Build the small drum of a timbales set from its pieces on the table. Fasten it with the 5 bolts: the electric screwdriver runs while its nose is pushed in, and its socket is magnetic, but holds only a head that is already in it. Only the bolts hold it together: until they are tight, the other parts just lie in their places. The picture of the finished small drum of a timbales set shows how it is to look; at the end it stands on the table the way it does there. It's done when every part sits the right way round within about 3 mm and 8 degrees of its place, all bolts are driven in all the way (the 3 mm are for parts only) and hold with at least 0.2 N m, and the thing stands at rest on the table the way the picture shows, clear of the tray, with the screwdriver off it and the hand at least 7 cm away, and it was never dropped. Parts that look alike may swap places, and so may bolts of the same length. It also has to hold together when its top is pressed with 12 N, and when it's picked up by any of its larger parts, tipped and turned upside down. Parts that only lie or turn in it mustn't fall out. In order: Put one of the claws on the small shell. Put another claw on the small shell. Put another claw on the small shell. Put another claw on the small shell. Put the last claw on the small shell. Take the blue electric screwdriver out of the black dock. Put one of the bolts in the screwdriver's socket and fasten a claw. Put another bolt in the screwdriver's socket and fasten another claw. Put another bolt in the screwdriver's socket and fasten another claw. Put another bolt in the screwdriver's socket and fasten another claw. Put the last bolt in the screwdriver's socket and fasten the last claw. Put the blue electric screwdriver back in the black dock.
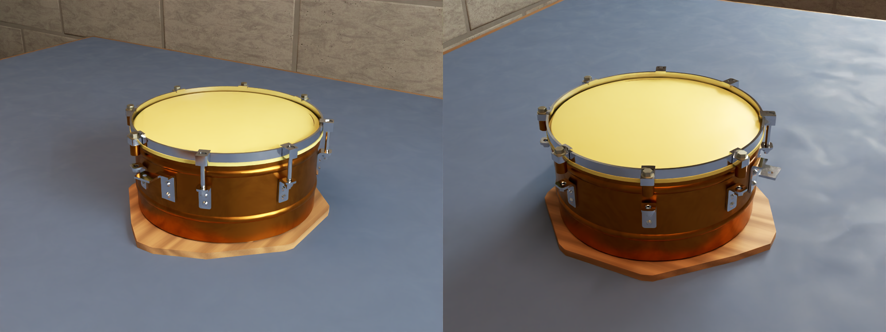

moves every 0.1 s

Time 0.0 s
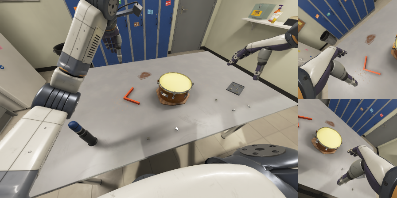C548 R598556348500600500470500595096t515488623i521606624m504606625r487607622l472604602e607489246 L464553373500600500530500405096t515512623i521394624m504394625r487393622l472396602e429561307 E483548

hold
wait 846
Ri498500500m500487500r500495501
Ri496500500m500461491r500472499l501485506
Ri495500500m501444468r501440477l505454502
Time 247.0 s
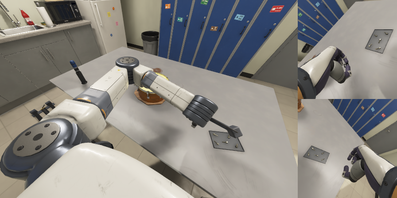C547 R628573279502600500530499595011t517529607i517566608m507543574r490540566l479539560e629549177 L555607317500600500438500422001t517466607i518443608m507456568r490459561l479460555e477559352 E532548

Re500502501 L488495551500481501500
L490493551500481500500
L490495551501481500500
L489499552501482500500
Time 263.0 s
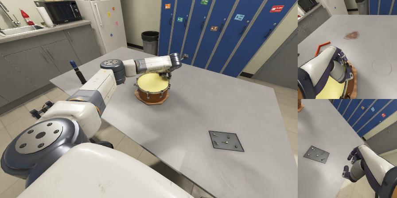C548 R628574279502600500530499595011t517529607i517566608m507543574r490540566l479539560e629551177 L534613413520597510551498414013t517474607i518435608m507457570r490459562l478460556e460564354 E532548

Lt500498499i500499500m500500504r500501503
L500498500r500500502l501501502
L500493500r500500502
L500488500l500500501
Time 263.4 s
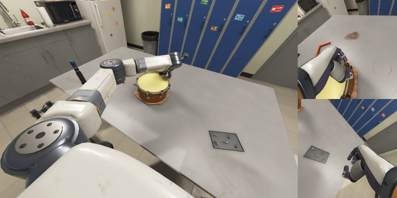C548 R628574279502600500530499595011t517529607i517566608m507543574r490540566l479539560e629551177 L534612413520597510551498414011t518471606i518434608m507457573r490460565l479461559e460563354 E532548

L500485500m499500501l500500501e499490501
L500483500r500500501
L500480500
L500478500
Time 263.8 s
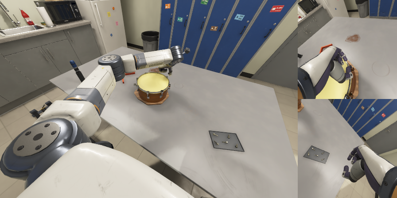C548 R628574279502600500530499595011t517529607i517566608m507543574r490540566l479539560e629551177 L534603413520597510551498414010t518471606i518434608m506457574r490460566l479461560e460559355 E532548

L500480500
L500485500
L500492500
hold
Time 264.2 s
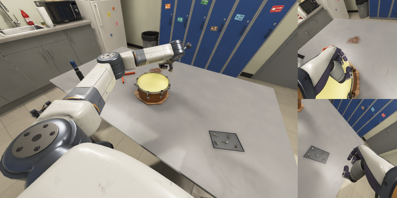C548 R628574279502600500530499595011t517529607i517566608m507543574r490540566l479539560e629551177 L534598413520597510551498414010t518471606i518434608m506457574r490460566l479461560e460556355 E532548

hold
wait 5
Lt512494503i500498500m500499504r500500501
Lt535478501i501494499m499494513r500499508l500500503
Lt545461490i502490498m499479527r498491521l497495514
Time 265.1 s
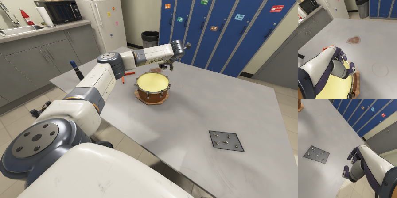C548 R628574279502600500530499595011t517529607i517566608m507543574r490540566l479539560e629551177 L534598413520597510551498414002t543458610i518430607m505453584r490460572l478461562e460556355 E532548

Lt535449476i503490498m499467530r497474531l494484525
Lt512453471r498467527l492475525
Lt499472481i503495499m500484508r499472517
Lm500489503l494489506
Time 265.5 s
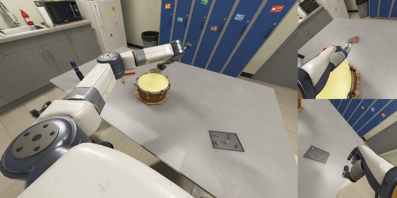C548 R628574279502600500530499595011t517529607i517566608m507543574r490540566l479539560e629551177 L534598413520597510551498414000t566407581i522421605m505422610r487425605l470437590e460556355 E532548

Lt497496498m500493501r500494502l497493502
Lt498499501
Lt499499500l500497500
hold
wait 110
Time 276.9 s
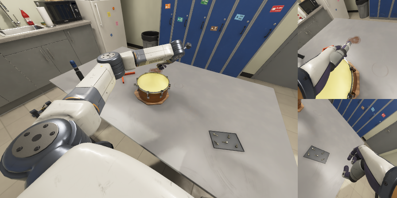C548 R628574279502600500530499595011t517529607i517566608m507543574r490540566l479539560e629551177 L534598413520597510551498414000t564405580i523420605m505416611r487422606l469431591e460556355 E532548

R500499500t500504500i500495500 L499500500500501500500
R500492500t501505498i501495498r500500499l500500499 L494498502499504503500
R499488501500498500500t501512495i502489494m500500497r500500497l500500498 L486495503498507506500
R495497508500488500500t502517492i503485491l501500497 L475495505496514512500
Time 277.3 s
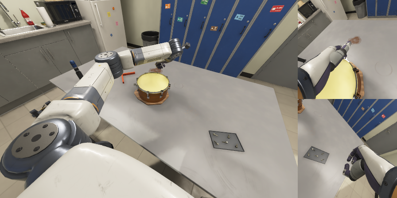C548 R627571279502600501527499596000t518538603i519557604m507543572r490540564l479539558e629551178 L529597414514599507544499410000t564405580i523420605m505416611r487422606l469431591e457556355 E532548

R491512517500478500500t501512495i502489495m500500497r500500497 L465496507493520517500
R490529523499474500500t500505499i500496500m500500497r500500497l501500497 L456498507492522520500e474488499
R489541525499474501500t499491504i498508505m500500502r500500502l500500502 L452500505493521520500
R489546524500474501500m499500505r500501504l500500502 L451501502494520520500
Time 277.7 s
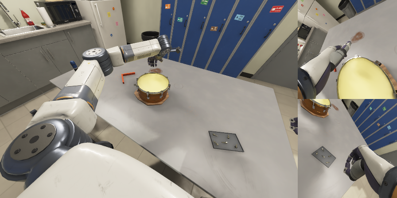C548 R623585289501600500490500599000t518538605i519557606m507543571r490540563l479539557e631553184 L509597415486599496514498401000t564405580i523420605m505416611r487422606l469431591e447552354 E532548

R489546522501475500500i499507503 L450502500494518520500
R489545522501477500500m500501502r500500502l500500502 L451501499494516519500
R489547522500477500500 L450501498494515518500
R489547521500478500500e504515529 L450501498494514518500e472494492
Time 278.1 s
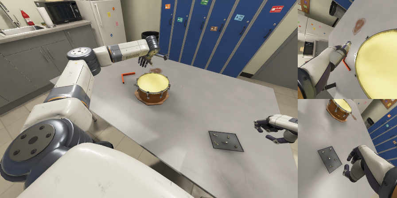C548 R618605298501600500456500590005t517533606i518561608m506544574r491540566l479539559e634559195 L487597415458590494492490401000t564405580i523420605m505416611r487422606l469431591e434551352 E532548

R490547519500478500500 L450500499494513518500
R492546519500478500500 L451499499494513518500
R492548519500479500500 L449500497494513519500
R491547518500481500500 L448502496493512519500
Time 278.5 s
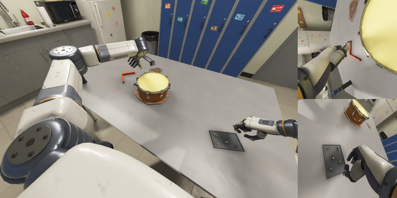C548 R614624307500600500430500572005t517533606i518561608m506544574r491540566l479539560e634567209 L464596414434575498478477405000t564405580i523420605m505416611r487422606l469431591e422548348 E532548

R491543515501485500500e495519528 L449502495493512518500
R494532509501491500500 L450502495493512518500
R498522504 L449501494492512519500
R501511501 L450502494492511520500
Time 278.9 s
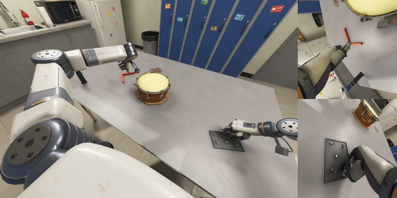C548 R612637310500600501422500563005t517533606i518561608m506544574r491540566l479539560e632574218 L441596412416554504470459414000t564405580i523420605m505416611r487422606l469431591e411549342 E532548

L450503493491511521500
R500500500 L450503493490512521500
L450501493490512521500
L447501493489512523500
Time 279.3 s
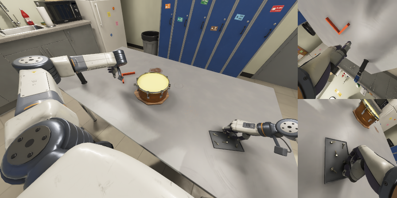C548 R612638310500600501423500563005t517533606i518561608m506544574r491540566l479539560e632574218 L419596410405526514472438426000t564405580i523420605m505416611r487422606l469431591e400551335 E532548

L448502493488511523500
L448504493487512524500
L448503494486512526500
L449503495485512527500
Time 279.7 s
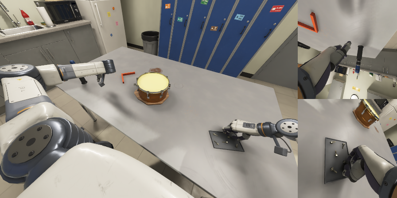C548 R612637310500600501423500563005t517533606i518561608m506544574r491540566l479539560e632574218 L396596407404494529488418445000t564405580i523420605m505416611r487422606l469431591e390554325 E532548

L451503496484512528500
L453503496483512528500
L458502496483511528500
L462502496482510528500
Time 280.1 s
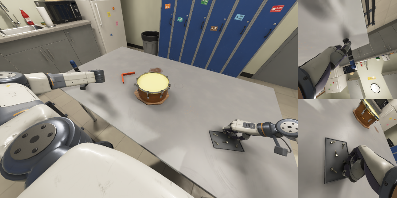C548 R612637310500600501423500563005t517533606i518561608m506544574r491540566l479539560e632574218 L378596407420467549518407467000t564405580i523420605m505416611r487422606l469431591e384555316 E532548

L466502498482510528500e490504484
L468502500483509528500
L471501501482509529500
L475500502482508528500
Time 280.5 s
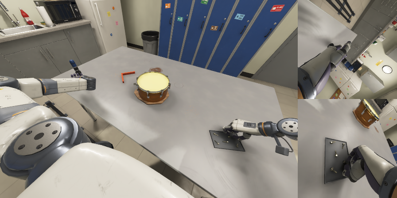C548 R612636310500600501423500563005t517533606i518561608m506544574r491540566l479539560e632574217 L366594408445453570553417486000t564405580i523420605m505416611r487422606l469431591e380555311 E532548

L477501503482508528500
L481501505482507528500
L485500506482506529500
L488499508482506529500
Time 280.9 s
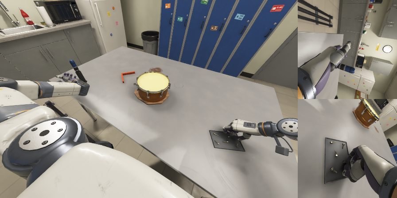C548 R612636310500600501423500563005t517533606i518561608m506544574r491540566l479539560e632574217 L359595411473457586583445498000t564405580i523420605m505416611r487422606l469431591e380554309 E532548

L491499509483506529500
L494499510483505529500
L496499511483505530500
L497498514484505530500
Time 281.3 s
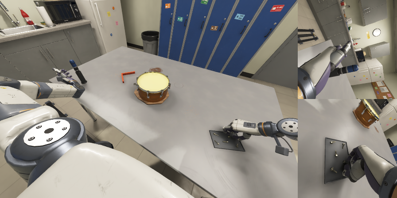C548 R612636310500600501423500563005t517533606i518561608m506544574r491540566l479539560e632574217 L357595416497474596599486500000t564405580i523420605m505416611r487422606l469431591e380553310 E532548

L496498518485504528500
L494499524490502518500
L492499529496501508500
L495499528499500502500e515507522
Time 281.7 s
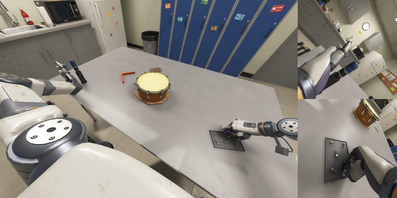C548 R612636310500600501423500563005t517533606i518561608m506544574r491540566l479539560e632574217 L355595427505486599600509497000t564405580i523420605m505416611r487422606l469431591e384556316 E532548

L500497526
L502496524
L503497524
L504496524e517506519
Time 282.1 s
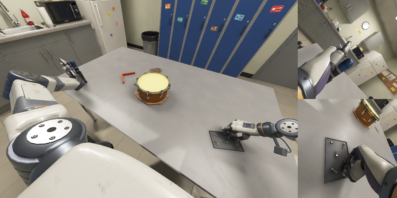C548 R612638310500600501423500563005t517533606i518561608m506544574r491540566l479539560e632574218 L356595437504486599600509497000t564405580i523420605m505416611r487422606l469431591e390560324 E532548

L505497523
L507497519
L509499514
L506499508
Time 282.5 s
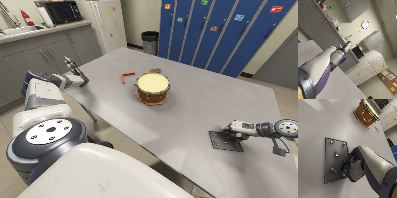C548 R612639310500600501423500563005t517533606i518561608m506544574r491540566l479539560e632575218 L359595445504486599600509497000t564405580i523420605m505416611r487422606l469431591e396564330 E532548

L502500502
hold
hold
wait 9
Li500503499m500504499r500504499l500503499
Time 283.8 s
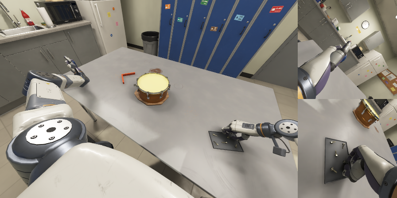C548 R612639310500600501423500563005t517533606i518561608m506544574r491540566l479539560e632575218 L359595445504486599600509497000t564405580i523420605m505416611r487422606l469432591e396564331 E532548

Li500513493m500514492r500514492l501510493
Li500513493m500514492l501510493
Li500512492m500513491r501512491l501509492
Li499510491m500511490r501510490l501508492
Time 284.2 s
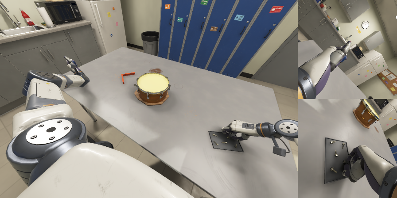C548 R612639310500600501423500563005t517533606i518561608m506544574r491540566l479539560e632575218 L359595445504486599600509497000t564405580i523435596m505433600r488438595l470444582e396564331 E532548

Li499508490m500510489r500509490l501507491
Li500507490m500508489r500507489l500499501
Li500506490m501507489r500506489
Li500500501m501507488r500506489
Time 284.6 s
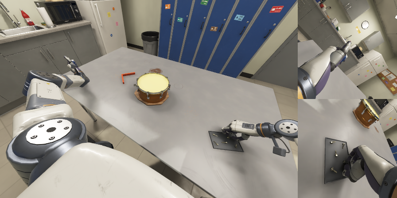C548 R612639310500600501423500563005t517533606i518561608m506544574r491540566l479539560e632575218 L359595445504486599600509497000t565405580i523444586m505445585r488448582l470444581e397564331 E532548

Lm500507488r500500501
Li500501499m500500499r500500499l500501499
Li500501498m500501499r500501499
Li500502497m500501498r500501498l500502498
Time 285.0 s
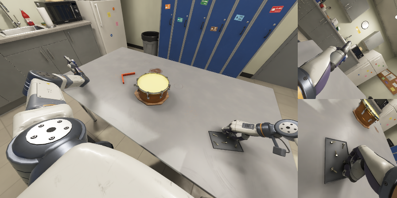C548 R612639310500600501423500563005t517533606i518561608m506544574r491540566l479539560e632575218 L359595445504486599600509497000t565405580i523443586m505447584r488449581l470445581e397564331 E532548

Li500502497m500501497r500501497l500502498
Li500502496m500501496r500501497l500502498
Li499502496l501502498
Lm500502496r500501497l501502498
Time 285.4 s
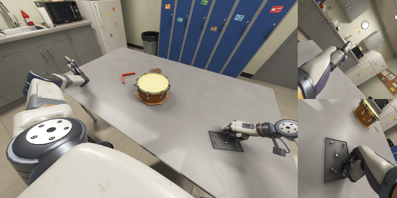C548 R612639310500600501423500563005t517533606i518561608m506544574r491540566l479539560e632575218 L359594445504485599600509497000t565405580i522445585m505447583r488449581l471447579e397564331 E532548

L501497500i500502497r500501497
L500491500
L500485499i500502497r500501497
L500482499i500502497m500501496r500501497
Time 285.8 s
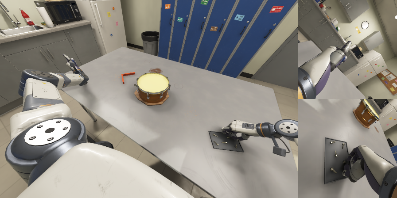C548 R612639310500600501423500563005t517533606i518561608m506544574r491540566l479539560e632575218 L359591445504485599600509497000t566405580i522446584m505449582r488451580l471448578e395562329 E532548

L500481500r500501497l500501499
L499481501i500502497m500501496r500501497
L499480501m500501496r500501497
L500478500i500502497m500501496r500501497l500501499
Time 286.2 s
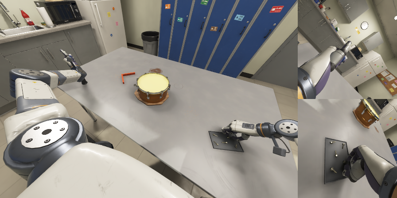C548 R613639310500600501423500563005t517533606i518561608m506544574r491540566l479539560e632575217 L359583445504486599600509497000t566405580i522448583m505450581r488452579l471449578e392559326 E532548

L501476499m500501496r500501497
L501474499i500502496m500501496r500501497
L500471499m500501496l500501499
L500470498m500501496r500501497
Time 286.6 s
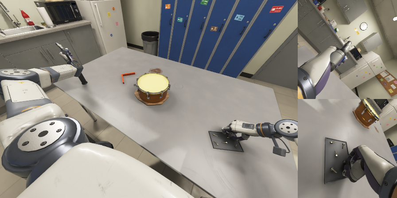C548 R612639310500600501423500563005t517533606i518561608m506544574r491540566l479539560e632575218 L359571445504486599600509497000t566405580i522449583m505451581r488453578l471450577e388556322 E532548

L501471499i500502496m500501496
L500476500r500501497l500501499
L500484500m500501496
Lr500501496
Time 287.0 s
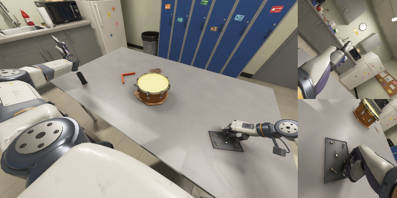C548 R612639310500600501423500563005t517533606i518561608m506544574r491540566l479539560e632575218 L359563445504486599600509497000t566405580i522450582m505452580r488454578l471451577e386555319 E532548

Li500502496l500501498
Lm500501496
Lr500501496
Lm500501496
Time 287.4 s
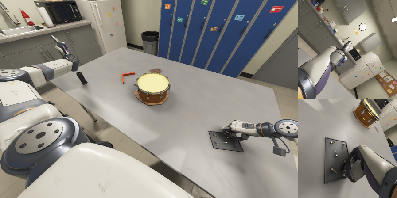C548 R612639310500600501423500563005t517533606i518561608m506544574r491540566l479539560e632575218 L359563445504485599600509497000t566405580i522451582m505452580r488455577l471452576e386555319 E532548

L500499500499500500500m500501495l500501499
hold
Lr500501496
Li500501496l500501498
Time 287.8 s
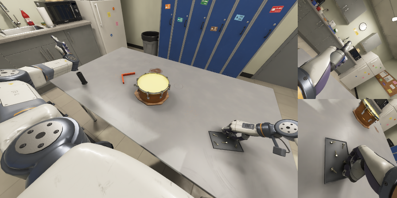C548 R612639310500600501423500563005t517533606i518561608m506544574r491540566l479539560e632575218 L359563445504486599600509497000t566405580i522451582m505453579r488456577l471452576e386555319 E532548

hold
Li500501496
hold
Li500501496
Lm500501495
hold
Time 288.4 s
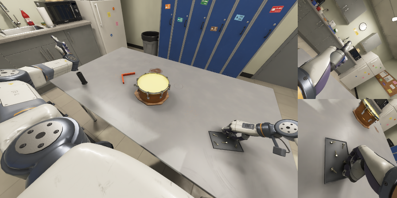C548 R612639310500600501423500563005t517533606i518561608m506544574r491540566l479539560e632575218 L359563445504486599600509497000t566405580i522451581m505454579r488456576l471453575e386555319 E532548

Li500501496l500501498
Lr500500496
Li500501496
hold
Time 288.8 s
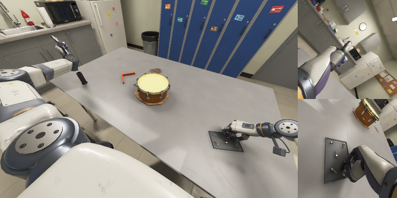C548 R612639310500600501423500563005t517533606i518561608m506544574r491540566l479539560e632575218 L359563445504486599600509497000t566405580i522452581m505454579r488457576l471454575e386555319 E532548

Li500501496r500500496
hold
hold
Li500501496m500500495
Lr500500496
hold
hold
Ll500501498
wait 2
Lr500500496
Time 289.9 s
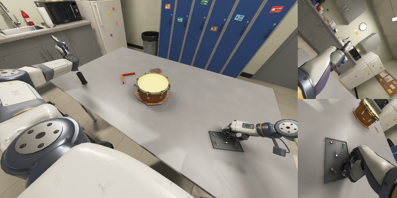C548 R612639310500600501423500563005t517533606i518561608m506544574r491540566l479539560e632575218 L359563445504486599600509497000t566405580i522452581m505455579r488457576l471454575e386555319 E532548

hold
hold
Lm500500495
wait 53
R500501501500499500500
R500503502500498500500
R500505502500497500500
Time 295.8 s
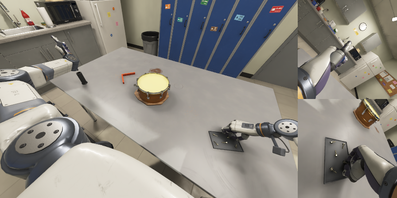C548 R612639311500600501422500562005t517533606i518561608m506544574r491540566l479539560e632575218 L359563445504486599600509497000t566405580i522452581m505455578r488457576l471454575e386555319 E532548

R500505501
R500505501500499500500
R500505500
R500505500
